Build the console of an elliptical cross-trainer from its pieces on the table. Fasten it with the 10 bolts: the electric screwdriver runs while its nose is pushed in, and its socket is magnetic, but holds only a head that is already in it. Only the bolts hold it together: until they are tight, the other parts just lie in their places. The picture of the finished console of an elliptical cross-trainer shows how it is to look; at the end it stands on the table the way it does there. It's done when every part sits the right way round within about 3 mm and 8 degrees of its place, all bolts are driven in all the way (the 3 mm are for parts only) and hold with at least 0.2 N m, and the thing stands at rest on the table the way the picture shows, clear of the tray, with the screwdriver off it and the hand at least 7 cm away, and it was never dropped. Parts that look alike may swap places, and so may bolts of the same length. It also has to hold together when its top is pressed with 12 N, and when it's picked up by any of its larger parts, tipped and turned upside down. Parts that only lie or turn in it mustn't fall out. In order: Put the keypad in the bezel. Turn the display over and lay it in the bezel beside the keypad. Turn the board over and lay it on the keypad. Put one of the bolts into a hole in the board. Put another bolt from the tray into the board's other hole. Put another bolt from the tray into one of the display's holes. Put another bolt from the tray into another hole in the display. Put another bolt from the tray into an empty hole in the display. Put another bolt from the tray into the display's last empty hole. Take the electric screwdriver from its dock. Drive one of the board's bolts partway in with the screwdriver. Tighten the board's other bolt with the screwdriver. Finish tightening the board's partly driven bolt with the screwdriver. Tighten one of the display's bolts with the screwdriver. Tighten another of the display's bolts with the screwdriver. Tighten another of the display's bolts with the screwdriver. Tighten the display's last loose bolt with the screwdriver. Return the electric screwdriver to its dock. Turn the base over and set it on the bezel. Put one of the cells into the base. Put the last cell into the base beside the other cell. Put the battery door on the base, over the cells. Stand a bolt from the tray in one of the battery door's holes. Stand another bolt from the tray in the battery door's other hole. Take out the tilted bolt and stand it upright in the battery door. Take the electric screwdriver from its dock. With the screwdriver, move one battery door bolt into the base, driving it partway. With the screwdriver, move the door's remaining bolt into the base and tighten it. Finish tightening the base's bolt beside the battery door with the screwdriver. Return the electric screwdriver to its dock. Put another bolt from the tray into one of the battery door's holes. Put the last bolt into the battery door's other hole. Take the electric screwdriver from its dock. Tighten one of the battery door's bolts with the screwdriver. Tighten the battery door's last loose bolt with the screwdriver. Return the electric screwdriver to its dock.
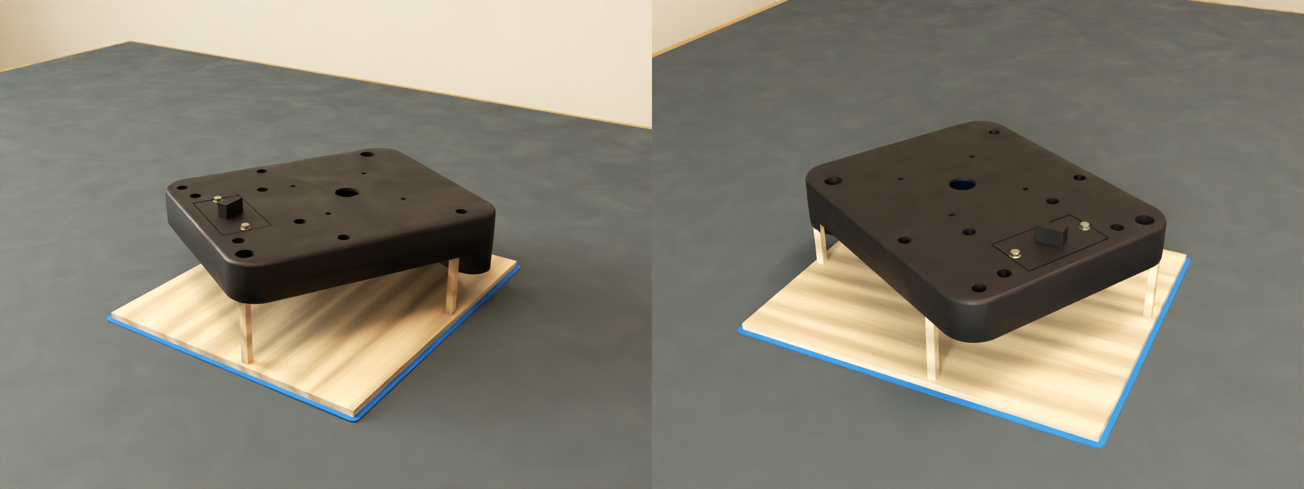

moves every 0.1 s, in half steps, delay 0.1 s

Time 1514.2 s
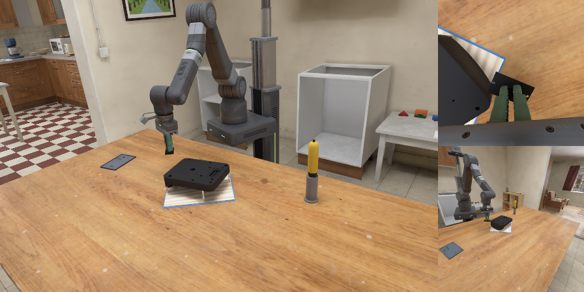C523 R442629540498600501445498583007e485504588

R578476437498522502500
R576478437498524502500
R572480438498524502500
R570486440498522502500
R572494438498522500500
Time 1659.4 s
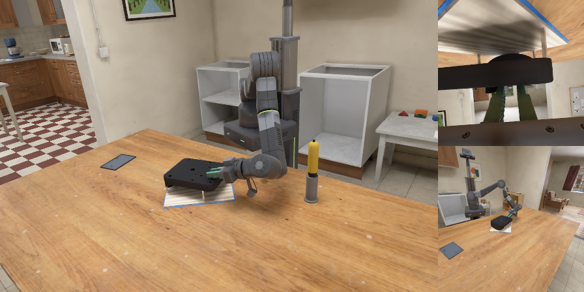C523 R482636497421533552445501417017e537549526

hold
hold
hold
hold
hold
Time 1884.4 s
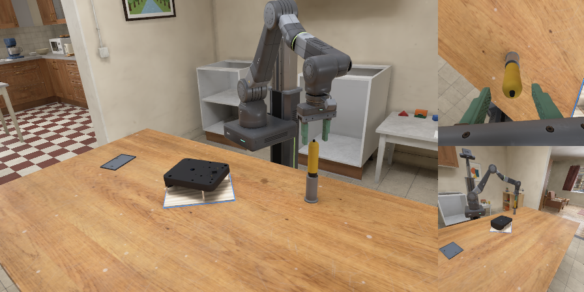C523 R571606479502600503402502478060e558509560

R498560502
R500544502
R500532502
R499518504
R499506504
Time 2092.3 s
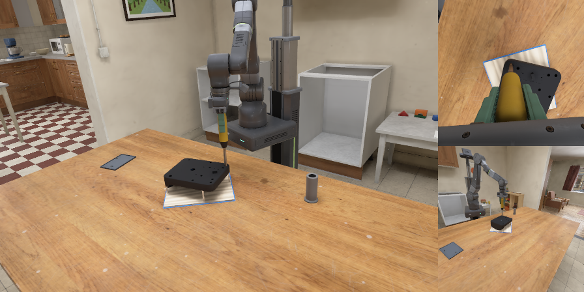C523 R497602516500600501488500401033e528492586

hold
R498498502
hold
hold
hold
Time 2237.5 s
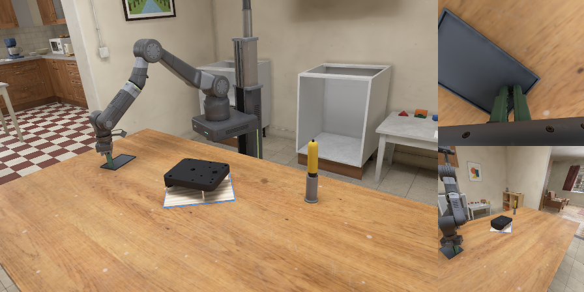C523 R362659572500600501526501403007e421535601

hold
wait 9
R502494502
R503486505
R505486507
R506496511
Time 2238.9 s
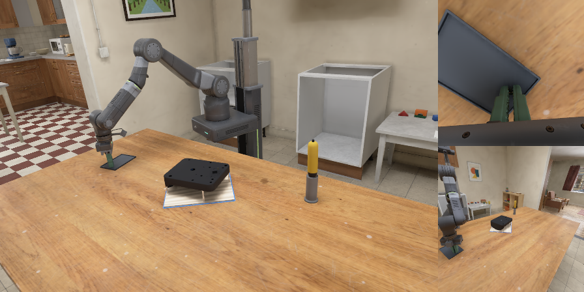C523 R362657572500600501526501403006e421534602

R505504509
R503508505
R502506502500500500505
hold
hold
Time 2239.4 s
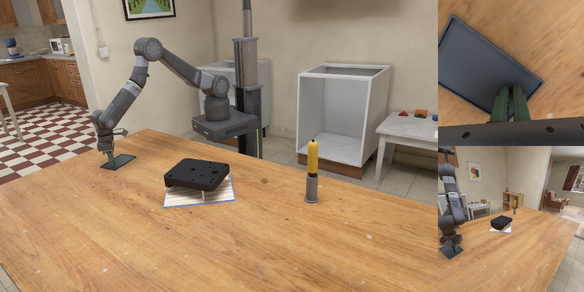C523 R363658574500600501526501403006e421533602

hold
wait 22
R500500500
R494498499501500492500
R488494496504500486500
R490498497504498488500
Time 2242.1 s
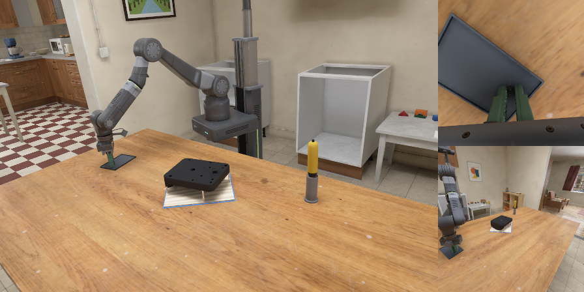C523 R363658573502600502526501403011e420535602

R496502499501498494500
R500504502
R500502500500500498500
hold
hold
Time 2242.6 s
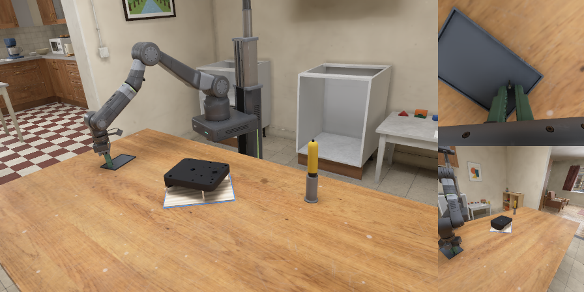C523 R361658573509600503527501404011e418538602

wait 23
R502500502
R501498504
hold
R504500503
hold
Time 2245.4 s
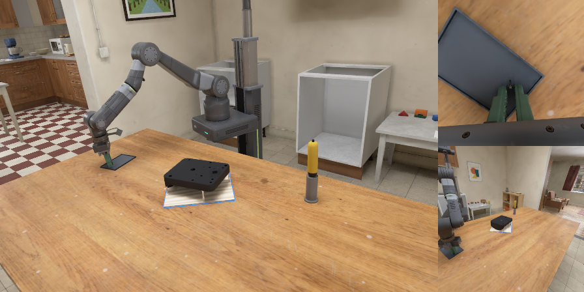C523 R361658573509600503527501404011e418538602

hold
R502502502
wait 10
R502500502500500500497
hold
hold
hold
R502502500500500500497
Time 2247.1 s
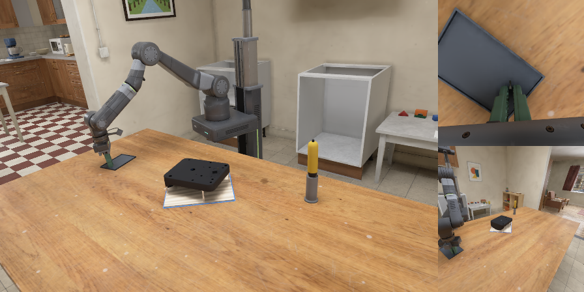C523 R361658573509600503527501404007e418538602

hold
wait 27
R500498502
R500492502
R500486502
R500482502
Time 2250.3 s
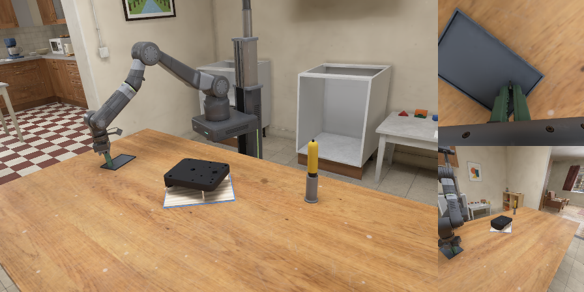C523 R361658573509600503527501404006e418537602

R500478502
R500470500
R502460500
R502456500
R502458500
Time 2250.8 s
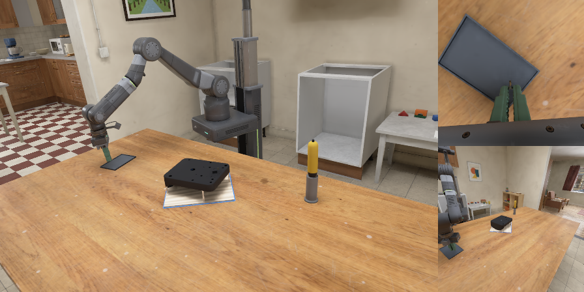C523 R361649573509600503527501404006e420533604

R500470500
R502482502
R502492502
hold
hold
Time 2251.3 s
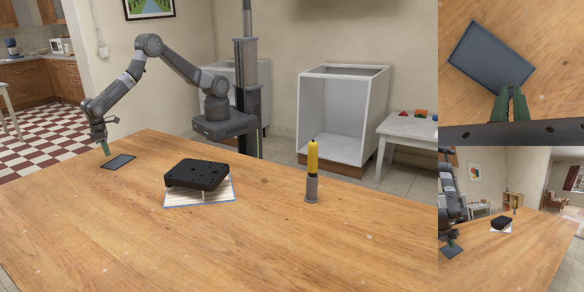C523 R361644573509600503527501404006e422529605

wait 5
B499504500
B495513500
B491525500
B487536500
B484545500
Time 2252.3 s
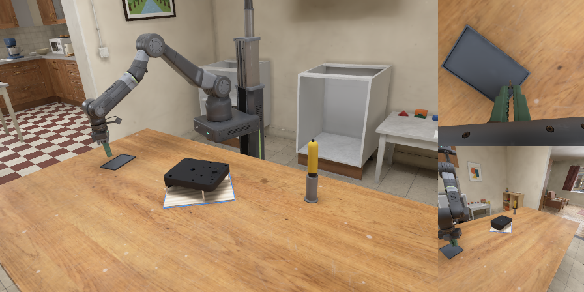C523 R365644570509600503527500404006e427529602

B482552501
B480556501
B479558500
B480558500
B481555501
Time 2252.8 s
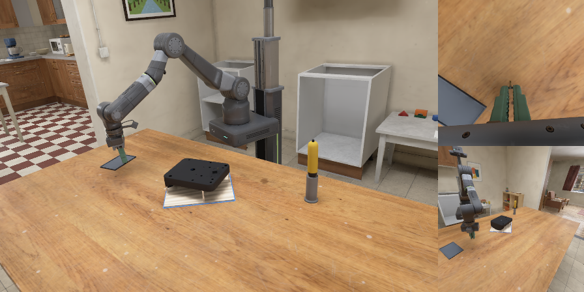C523 R389644550509600503527501404006e450529582

B483550501
B485543500
B488533500
B492522500
B496511500
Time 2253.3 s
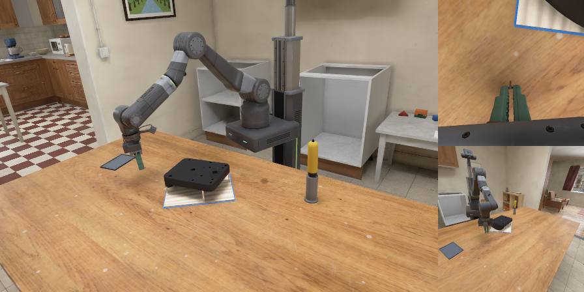C523 R411644532509600504527501404006e472530565

hold
hold
hold
hold
hold
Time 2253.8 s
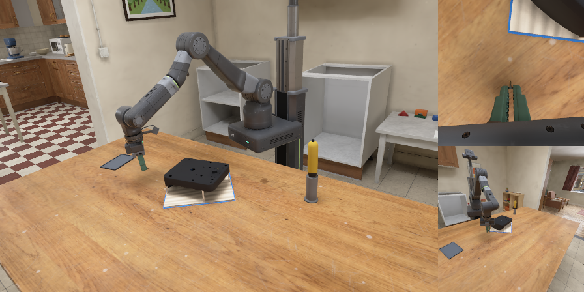C523 R413644531509600503527501404006e474530563

hold
hold
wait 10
R500490502
R500480502
R502476502502502500500
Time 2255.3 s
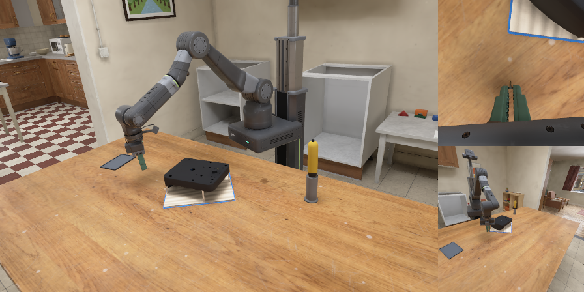C523 R413643531509600503527501404006e474529563

R504478503504504501500
R512478498512508500500
R521476493522514501500
R541472484528516504500
R554468476529518507500
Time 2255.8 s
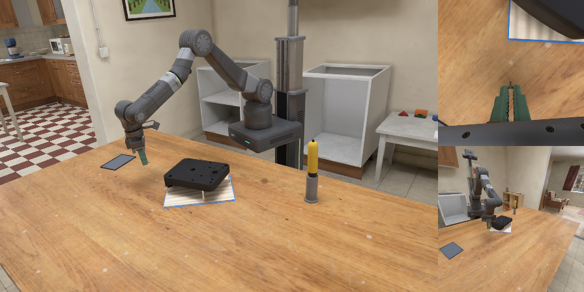C523 R416636529509599515519513403006e477527561

R554470476529518510500
R548476477528518512500
R548482477528518516500
R550484475527516520500
R556486476525514522500
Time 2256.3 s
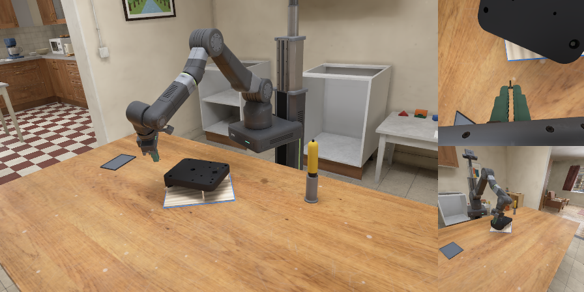C523 R431630522502592540499540408006e488527552

R561488475523514524500
R561490475520514527500
R559492475518512529500
R554494476516510531500
R552496478515508533500
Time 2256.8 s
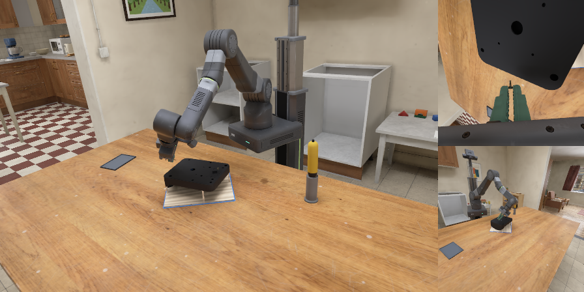C523 R447627515486580558475554420006e501529542

R552496478513508532500
R552494478509508534500
R554494476507506535500
R559494475507504535500
R559496475505502535500
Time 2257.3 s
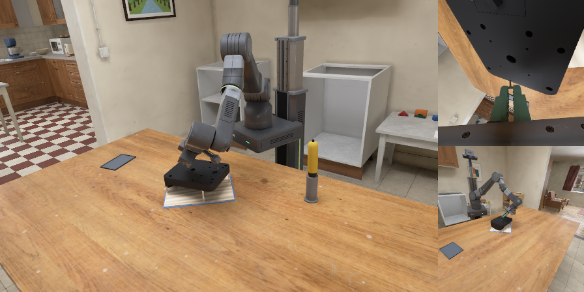C523 R462626508466565568452550428006e515532534

R552498480500502536500
R547502485498500536500
R543502486498498536500
R536502487497498536500
R530506488495498536500
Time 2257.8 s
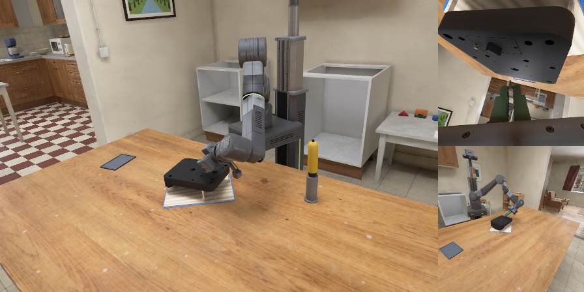C523 R475627502445549568438530428006e528537528

R530512486491496535500
R535516483491494533500
R528516488492496527500
R519514493492496523500
R510516500496498514500
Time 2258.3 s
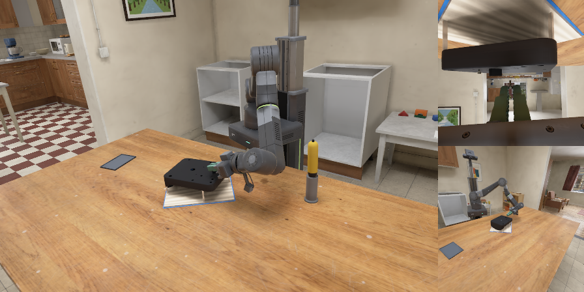C523 R483631498430535562435504424006e537543523

R504516501
R500510502
hold
hold
hold
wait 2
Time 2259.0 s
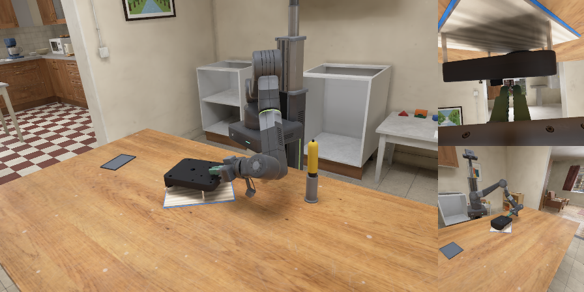C523 R484634498429533562435501424006e539547521

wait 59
R498500502
R494502499
R492504497
R494506499
hold
hold
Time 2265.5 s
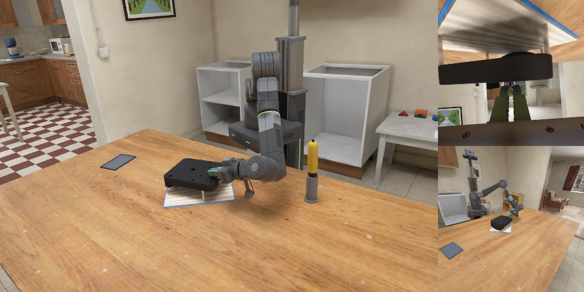C523 R483635497429533562435501424006e538548521

R500500502
hold
hold
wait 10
R501502504
R501506504
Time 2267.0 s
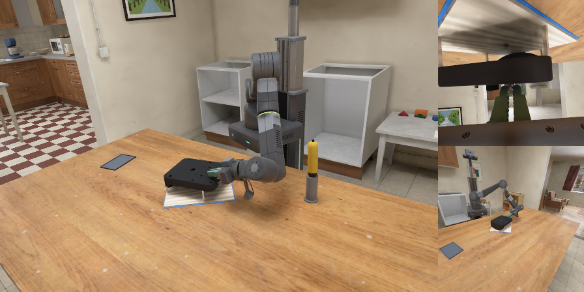C523 R483635497429533562435501424006e538549520

R502506502
hold
hold
R500502502498500500500
hold
hold
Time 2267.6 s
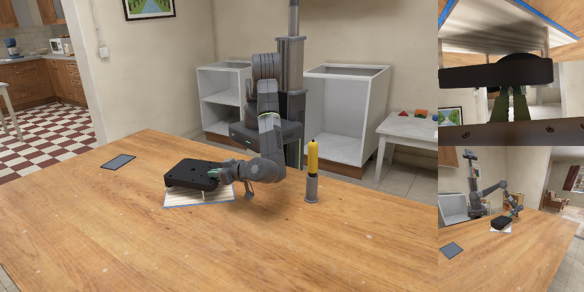C523 R483636497428532562435501424006e538549520

hold
hold
hold
hold
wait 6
R500500502
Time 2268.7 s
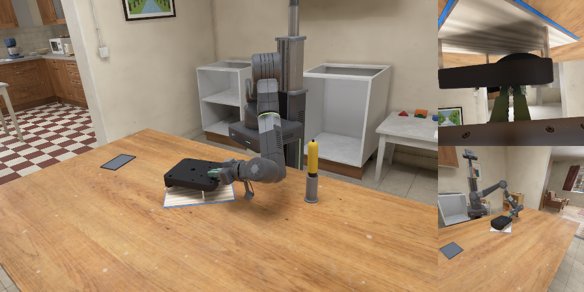C523 R483636497428533562435501424006e538549520

R500496502
R500498502
R502502502
hold
hold
